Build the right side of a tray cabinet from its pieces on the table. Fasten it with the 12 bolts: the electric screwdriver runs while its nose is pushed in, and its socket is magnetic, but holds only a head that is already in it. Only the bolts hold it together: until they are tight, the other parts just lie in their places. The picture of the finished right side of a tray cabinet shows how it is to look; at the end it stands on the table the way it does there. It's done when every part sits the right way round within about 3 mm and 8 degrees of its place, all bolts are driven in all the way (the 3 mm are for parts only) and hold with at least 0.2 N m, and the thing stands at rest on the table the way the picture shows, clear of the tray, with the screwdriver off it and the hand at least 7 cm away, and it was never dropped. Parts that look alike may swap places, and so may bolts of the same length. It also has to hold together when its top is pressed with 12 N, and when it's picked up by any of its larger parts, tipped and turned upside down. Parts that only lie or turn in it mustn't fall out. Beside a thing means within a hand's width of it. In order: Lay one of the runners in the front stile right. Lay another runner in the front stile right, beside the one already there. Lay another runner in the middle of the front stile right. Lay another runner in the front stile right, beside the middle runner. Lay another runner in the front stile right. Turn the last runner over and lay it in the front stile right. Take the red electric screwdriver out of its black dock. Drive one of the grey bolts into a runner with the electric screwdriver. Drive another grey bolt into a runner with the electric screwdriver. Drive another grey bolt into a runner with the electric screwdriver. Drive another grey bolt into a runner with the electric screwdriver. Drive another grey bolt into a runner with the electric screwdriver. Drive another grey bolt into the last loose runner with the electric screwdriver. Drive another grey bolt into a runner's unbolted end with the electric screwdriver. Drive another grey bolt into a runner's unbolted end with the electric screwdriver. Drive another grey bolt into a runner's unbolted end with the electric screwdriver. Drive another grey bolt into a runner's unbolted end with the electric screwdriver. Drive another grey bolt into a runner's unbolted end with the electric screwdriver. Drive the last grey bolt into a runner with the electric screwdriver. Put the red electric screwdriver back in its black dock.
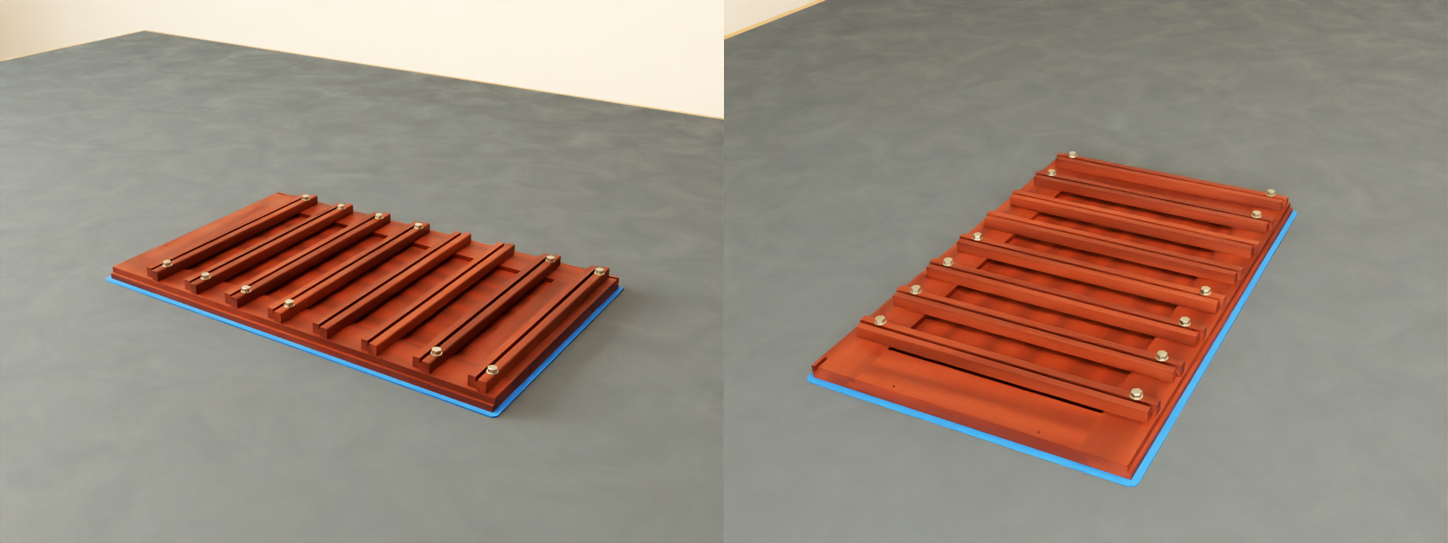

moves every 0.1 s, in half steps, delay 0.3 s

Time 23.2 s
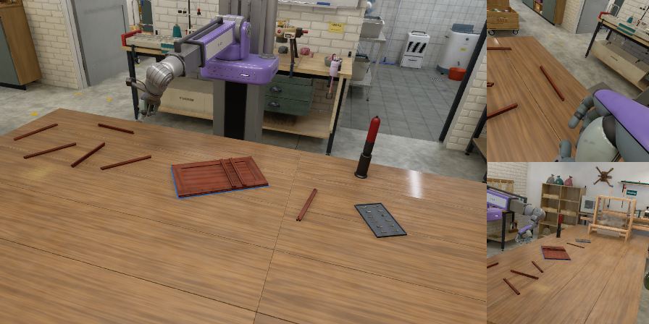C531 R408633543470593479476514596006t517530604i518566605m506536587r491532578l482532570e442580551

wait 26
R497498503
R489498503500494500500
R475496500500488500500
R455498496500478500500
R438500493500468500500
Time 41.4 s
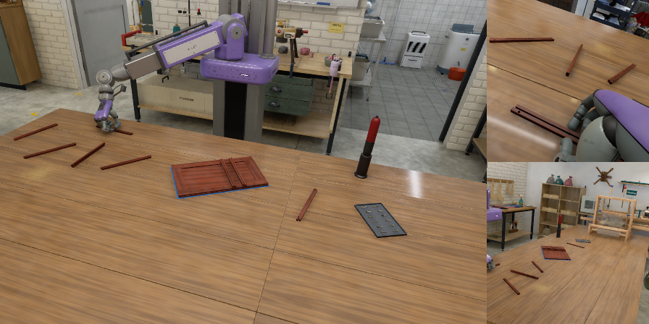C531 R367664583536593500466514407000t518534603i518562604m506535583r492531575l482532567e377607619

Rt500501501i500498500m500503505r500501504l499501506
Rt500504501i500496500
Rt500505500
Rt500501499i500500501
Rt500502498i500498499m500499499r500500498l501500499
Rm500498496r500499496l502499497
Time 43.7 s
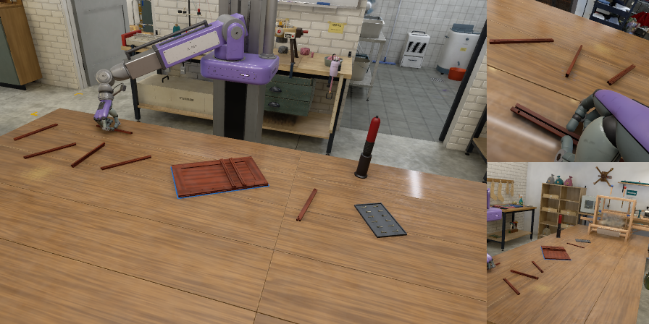C531 R367663583536593500465514407000t518536604i519558603m507533576r492529569l483530561e378604618

R500488500
hold
hold
hold
Rt501504498
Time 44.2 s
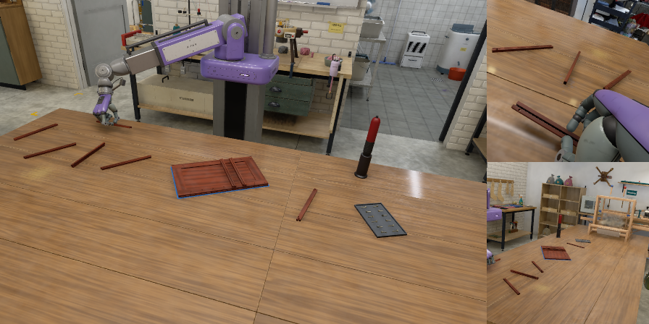C531 R367657583536593500465514407000t517536604i519558603m507533575r492529569l483530561e378601618

hold
hold
hold
hold
hold
hold
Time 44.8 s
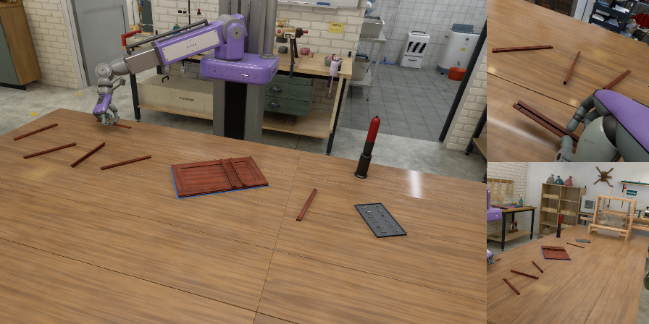C531 R367657583537593500465514407000t518536605i519558603m507533575r492529569l483530561e378601618

hold
hold
hold
Rt500504497
Ri500498499
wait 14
R503498494
R507496482501502501500
R513494462501506501500
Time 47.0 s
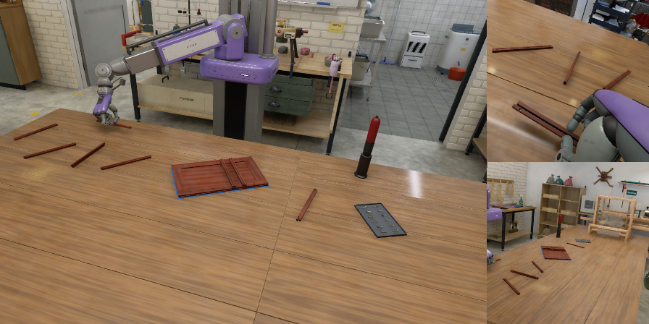C531 R367657583537593500465514407000t518537604i519558603m507533575r492529569l483530561e378601618

R524492435501510501500
R534488414500510500500
R541484405500512500500
R546482403500514500500
R553484402500514500500
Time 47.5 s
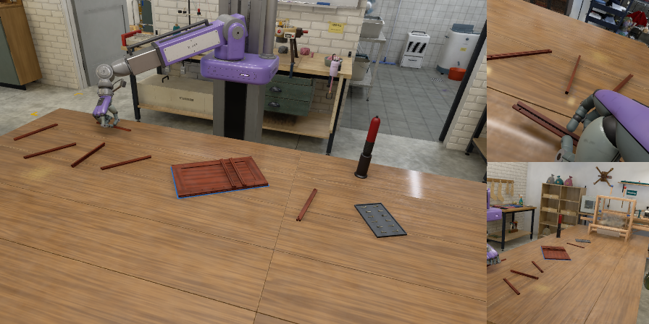C531 R371656573536593500461514409000t518537604i519558603m507533575r492529569l483530561e381600612

R557486406500514500500
R561486408500514500500
R565486412501514501500
R571486415500514500500
R575488419500514500500
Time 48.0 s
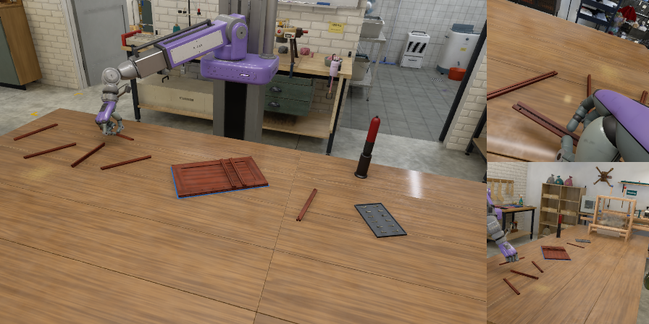C531 R384652547536593496450516415000t518537604i519558603m507533575r492529569l483530561e396596589

R579488426500514500500
R583486431500514500500
R586488434500516500500
R590490432500516500500
R592494437500514500500
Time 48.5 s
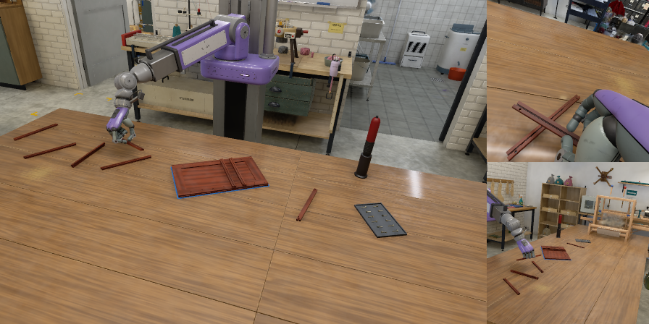C531 R403650527535594494440517421000t518537604i519558603m507533575r492529569l483530561e415593573

R596494444501514499500
R600494448501514499500
R601494455501514499500
R605496459500514500500
R605498465500516500500
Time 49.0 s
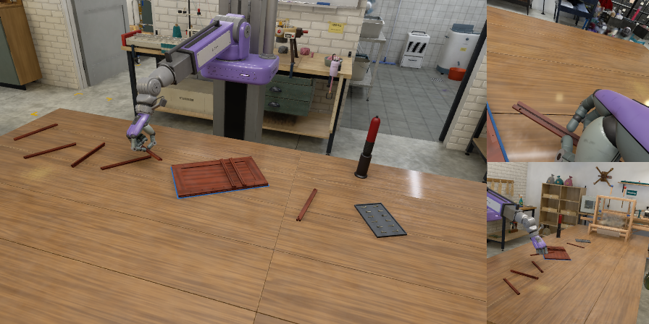C531 R426648511534594490431518430000t518537604i519558603m507533575r492529569l483530561e437591560

R604498469501514499500
R607500475501514499500
R608500482501514499500
R609500489500514497500
R610500496500514497500
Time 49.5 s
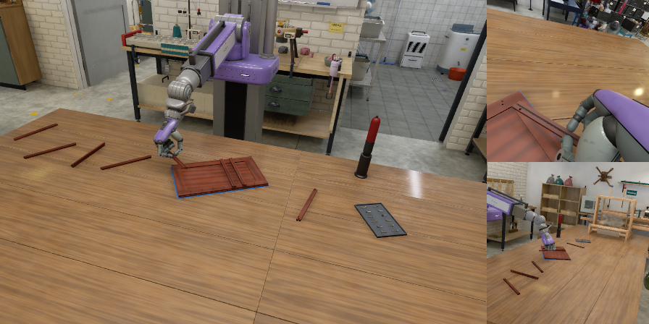C531 R449648502532594488423518439000t518537604i519558603m507533575r492529569l483530561e456591553

R609500501501514499500
R607504505501516499500
R607506510501514499500
R611506518503514497500
R611504523503514497500
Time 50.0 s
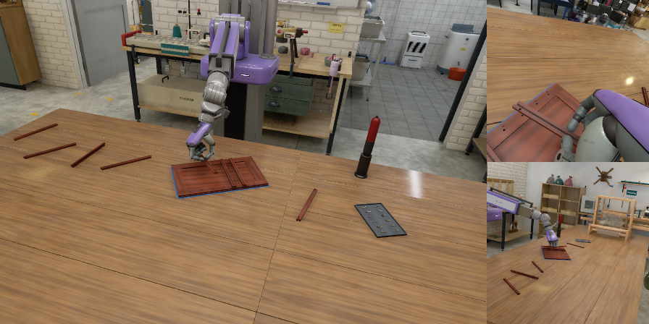C531 R480648500531594484415519450000t518537604i519558603m507533575r492529569l483530561e486591550

R610508530501514499500
R603512534501514499500
R597514537501512499500
R583514534503512497500
R562518527503508497500
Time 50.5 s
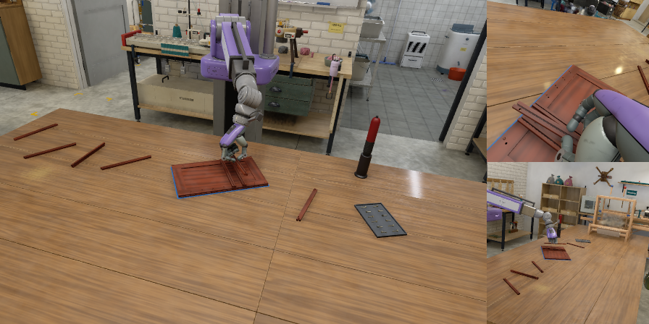C531 R504651505529594481410520461000t518537604i519558603m507533575r492529569l483530561e506592552

R538520516501504499500
R517520506
R503514503
R497508500500500497500
hold
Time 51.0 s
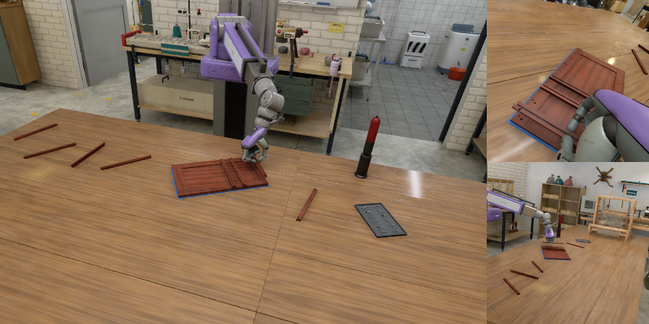C531 R521656511528594480408521468000t518537604i519558603m507533575r492529569l483530561e524597556

hold
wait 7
R499502501
R497506503
R497512503
R497516503499500499500
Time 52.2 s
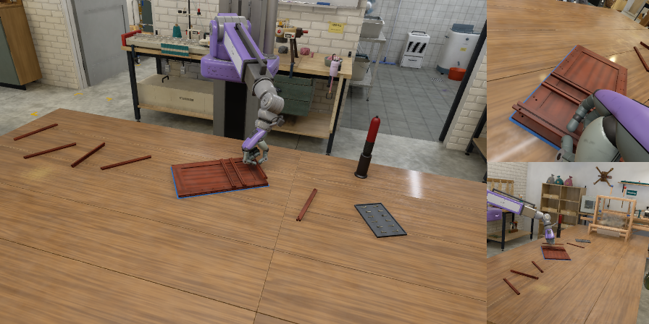C531 R521657511529593480408522468000t518537604i519558603m507533575r492529569l483530561e523598556

R499514501
R500510503
R500506503
R500506503
R499504501
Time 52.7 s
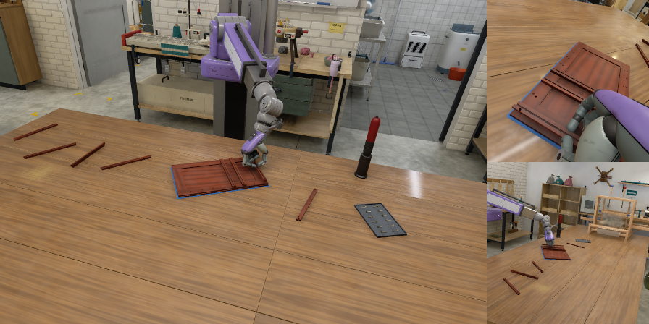C531 R521660511530593479408522468000t518537604i519558603m507533575r492529569l483530561e523601557

R499502501
R499500501
hold
Ri500498500
hold
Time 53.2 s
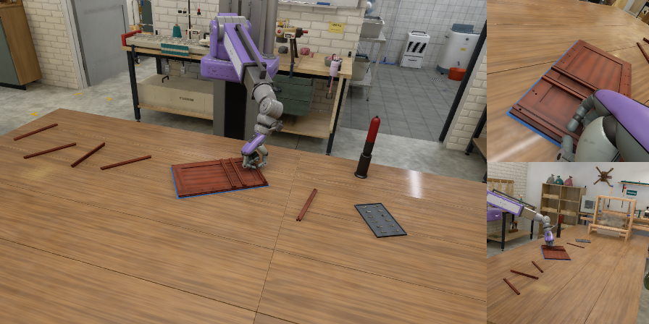C531 R521662511530593479408522468000t518537604i519558603m507533575r492529569l483530561e523602557

hold
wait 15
Ri501497499
hold
hold
hold
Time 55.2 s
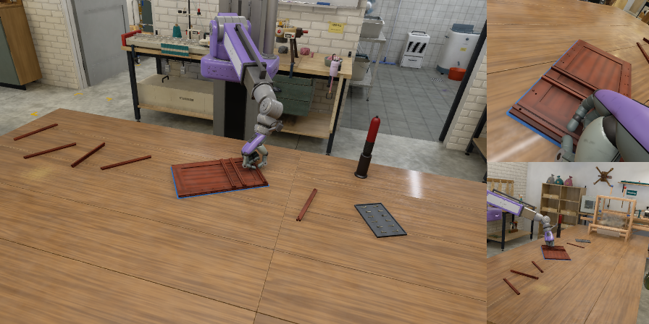C531 R521662511530593479408522468000t518537604i519558604m507533575r492529569l483530561e523602557

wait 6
Rt500503499i500498499l500501500
Rt500501500i500499500r500500499l500501500
Rt500499500i500501500r500500501l500500501
Rr500500501l501499500
Rt500499500i500502501
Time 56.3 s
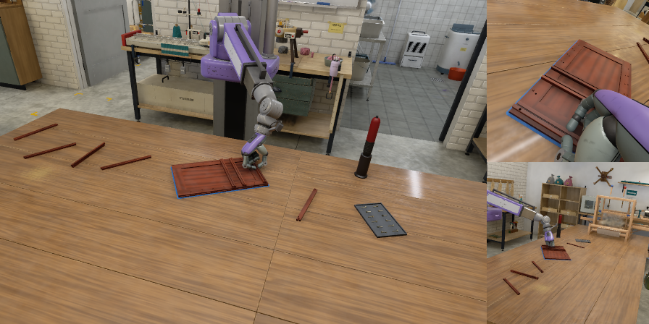C531 R521662511530593479408522468000t518537604i519558604m507533575r492529568l482531561e523602557

Rt500498500r500500499
Rt500496501i499504501
Rt500494501i499506501m500501504r500501503l500500503
Ri499505500m500502507l500501505
Rt500498499i499504500m500502508
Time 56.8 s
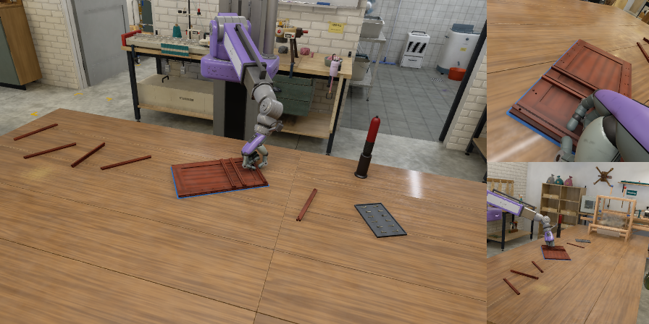C531 R521662511530593479408522468000t518534604i519561605m507533575r492529569l483530561e523602557

Ri499504501m499502507r500501503
Ri499503501r500501503l500501502
Ri499503501m500501503l500501502
Rm500501502r499501504l500502505
hold
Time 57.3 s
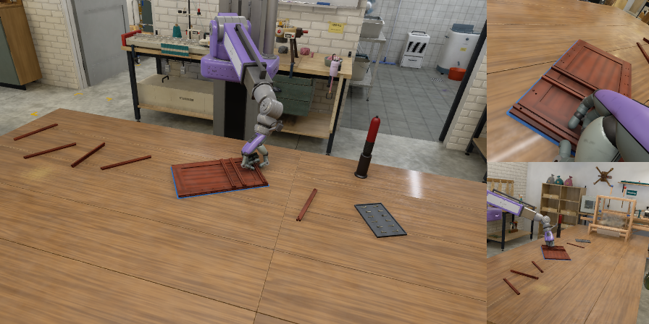C531 R521662511530593479408522468005t518530604i518565604m506535585r492531575l482531566e523602557

R496498501l500501502
R496496501i499502502l500500502
R499490501
R500480500
R500464500499500501500i500499500
R500450500497500503500i500498499
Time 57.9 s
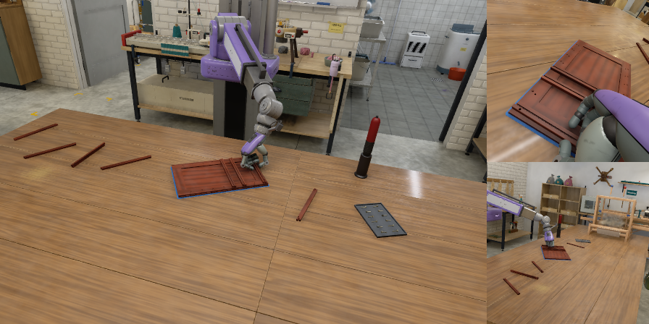C531 R521661511530593479408522468006t518530604i518567605m506536587r491532578l482532570e523601557

R501446501496500504500
R500454503496500504500
R499472501
hold
hold
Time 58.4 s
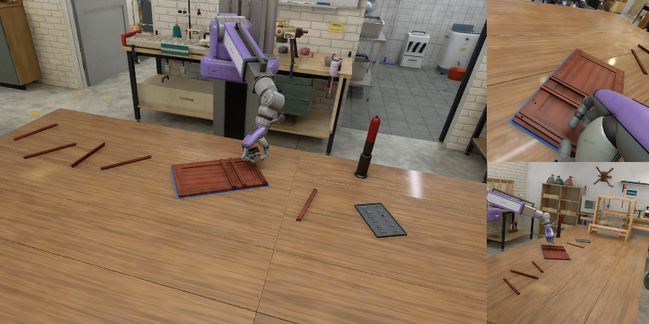C531 R521652511528593478408520467006t518530604i518566605m506536587r491532579l482532570e524593558

hold
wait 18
R499498504
R497504514
R492510527500502500500
R488518539501504501500
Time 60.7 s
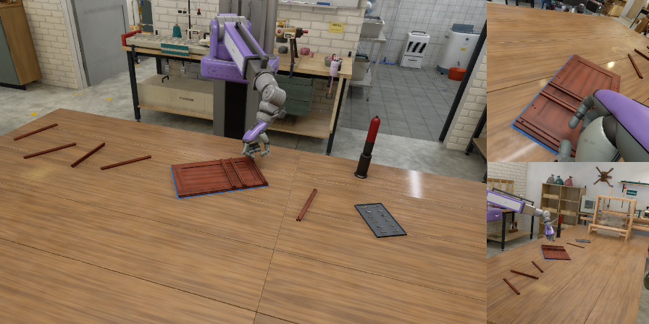C531 R521650511527593477407519467006t518530604i518566605m506536587r491532579l482532570e524592558

R485524545500506503500
R484526549500506503500
R482526548501506501500
R487524535
R494526520
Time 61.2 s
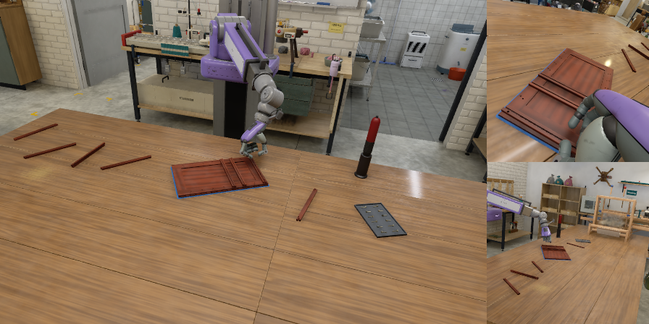C531 R519654519525594476406518470006t518530604i518566605m506536587r491532579l482532570e523595564

R498524507
R500518503i500499499
R499512501t500504500i501495499
R499508501
Rt500504500i501495499
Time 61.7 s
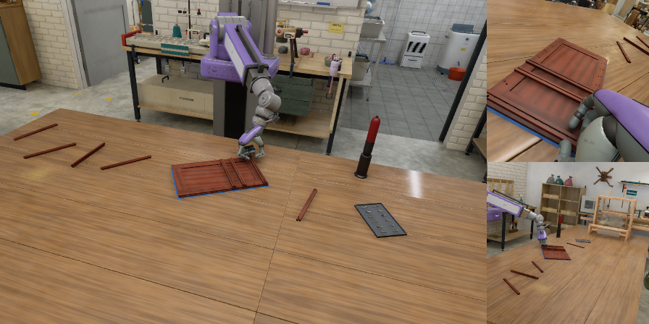C531 R517660525524594476406517472006t518530604i518566605m506536587r491532579l482532570e522600570

Ri500495499
R499498501t499502500
Rt500502500i501496499
Rt499500500i500498500
Rt500501498i500498499m500500499r500499498l501500499
